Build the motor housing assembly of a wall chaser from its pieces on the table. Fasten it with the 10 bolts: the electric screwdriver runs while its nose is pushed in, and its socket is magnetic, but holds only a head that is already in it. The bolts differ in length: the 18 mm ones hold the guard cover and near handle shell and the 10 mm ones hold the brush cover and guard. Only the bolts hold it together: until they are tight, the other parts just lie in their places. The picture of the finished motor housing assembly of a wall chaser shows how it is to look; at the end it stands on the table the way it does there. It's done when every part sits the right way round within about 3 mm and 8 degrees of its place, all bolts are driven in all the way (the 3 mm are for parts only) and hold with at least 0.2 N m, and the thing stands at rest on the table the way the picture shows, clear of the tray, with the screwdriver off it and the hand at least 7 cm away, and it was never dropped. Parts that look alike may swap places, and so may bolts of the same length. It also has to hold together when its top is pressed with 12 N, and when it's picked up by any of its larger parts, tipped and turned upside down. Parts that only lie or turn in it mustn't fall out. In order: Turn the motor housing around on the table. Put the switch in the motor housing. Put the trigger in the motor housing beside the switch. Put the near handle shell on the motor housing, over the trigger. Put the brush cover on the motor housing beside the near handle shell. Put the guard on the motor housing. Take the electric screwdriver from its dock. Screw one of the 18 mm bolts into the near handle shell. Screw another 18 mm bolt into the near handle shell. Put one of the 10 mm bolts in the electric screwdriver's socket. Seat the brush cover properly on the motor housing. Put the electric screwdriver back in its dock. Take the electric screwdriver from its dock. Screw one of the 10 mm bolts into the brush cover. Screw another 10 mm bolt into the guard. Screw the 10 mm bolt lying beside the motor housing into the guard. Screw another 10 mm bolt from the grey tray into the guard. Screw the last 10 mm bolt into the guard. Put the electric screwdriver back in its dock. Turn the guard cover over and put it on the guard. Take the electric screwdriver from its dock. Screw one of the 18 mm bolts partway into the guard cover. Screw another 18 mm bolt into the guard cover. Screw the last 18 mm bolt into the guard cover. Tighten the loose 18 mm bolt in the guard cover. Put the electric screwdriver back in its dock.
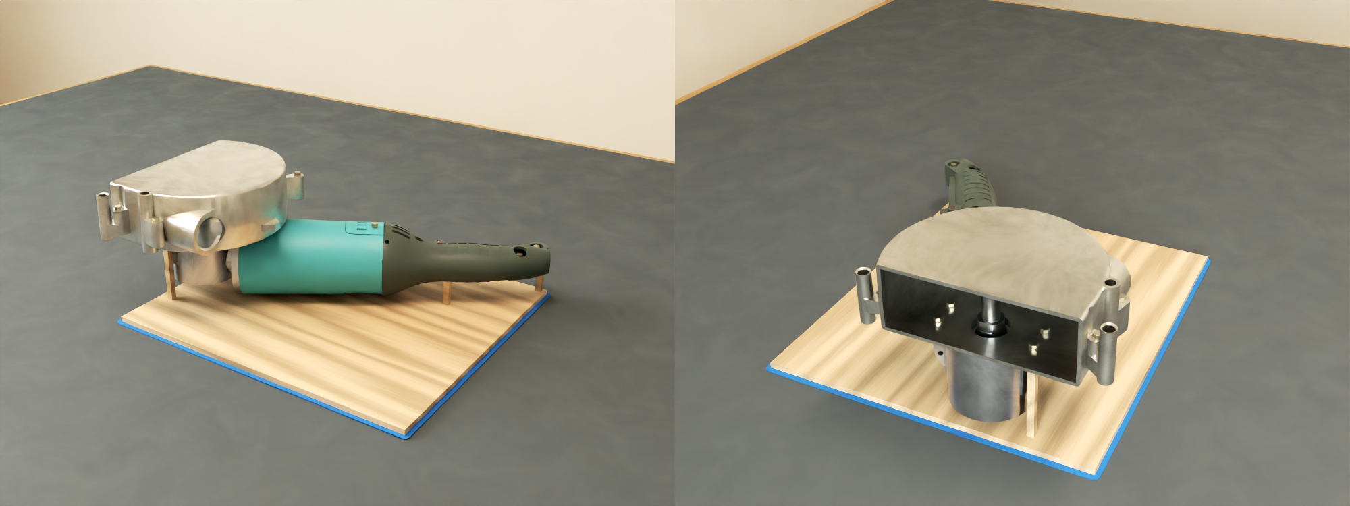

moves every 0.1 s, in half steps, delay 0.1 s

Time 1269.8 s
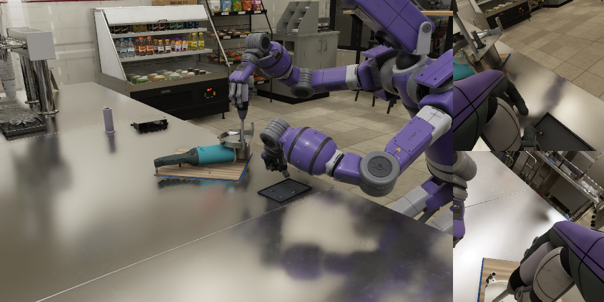C520 R512587603499600495436496423029t515523624i524567625m506568625r490543555e573582662 L542636560529595510530501405010t518470606i518435608m506456574r490460566e593608494

R500514500
hold
hold
hold
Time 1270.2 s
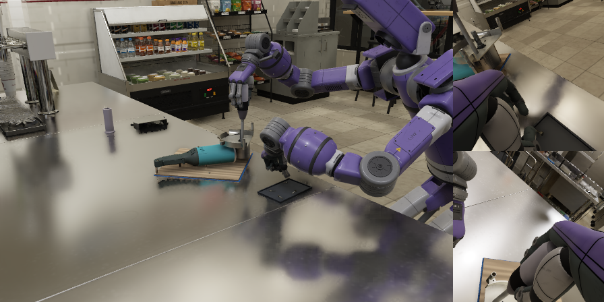C520 R512587603499600495436495423029t515523624i524567625m506568625r490543555e573583662 L542636560529595510530501405010t518470606i518435608m506456574r490460566e593608494

hold
hold
Rt506529491
R498498501500500500500t511529491m500484494
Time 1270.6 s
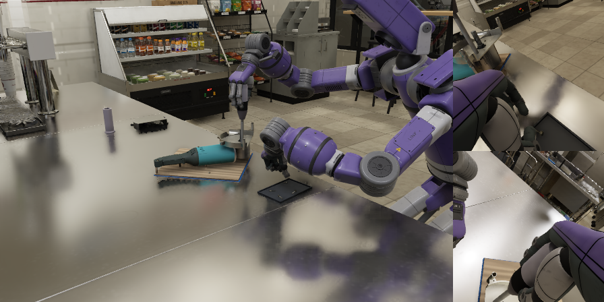C520 R512587603499600495437496423029t508524624i524565625m507569625r490544555e573583662 L542636560529595510530501405010t518470606i518435608m506456574r490460566e593608494

Rt513530491
Rm500486494
Rt504530490m499487495
Rm499488495
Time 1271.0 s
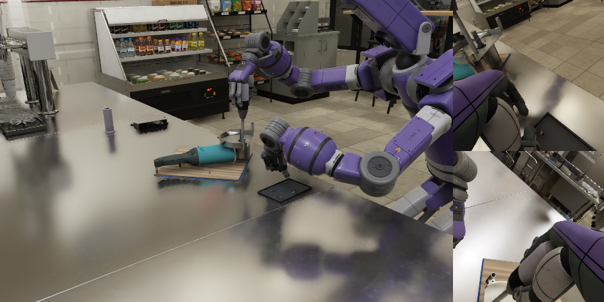C520 R512586603499600495436495423029t517522624i524567625m507567625r490543555e573582662 L542636560529595510530500405010t518470606i518435608m506456574r490460566e593608494

Rt502531490
hold
Rt502530490
hold
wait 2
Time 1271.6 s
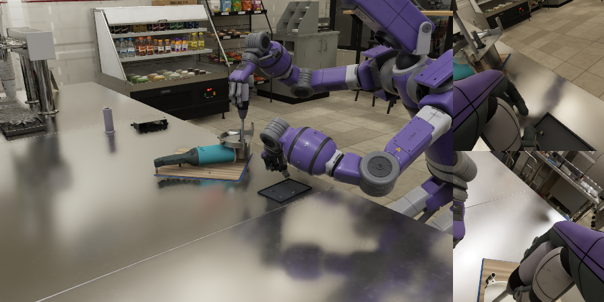C520 R512586603499600495436495423029t516523624i524567625m506567625r490543555e573582662 L542636560529595510530500405010t518470606i518435608m506456574r490460566e593608494

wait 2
Rt502530490
hold
Rt501530490
hold
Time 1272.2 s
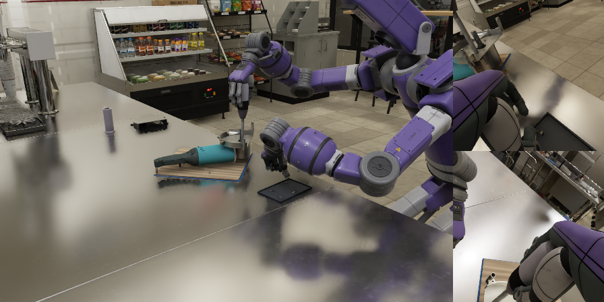C520 R512586603499600495436495423029t516523624i524567625m506567625r490543555e573582662 L542636560529595510530500405010t518470606i518435608m506456574r490460566e593608494

hold
hold
hold
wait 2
R500500500
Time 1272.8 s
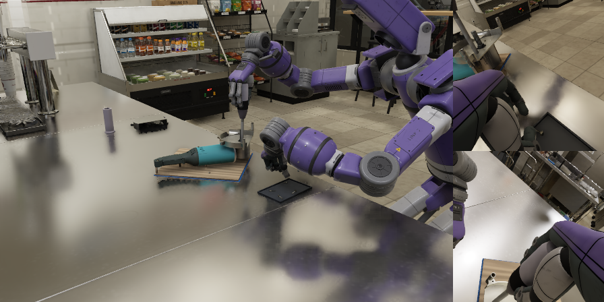C520 R512586603499600495436495423029t515523624i524567625m506567625r490543555e573582662 L542636560529595510530500405010t518470606i518435608m506456574r490460566e593608494

R501492502
R500488500
R500482500t503530490
R502480499
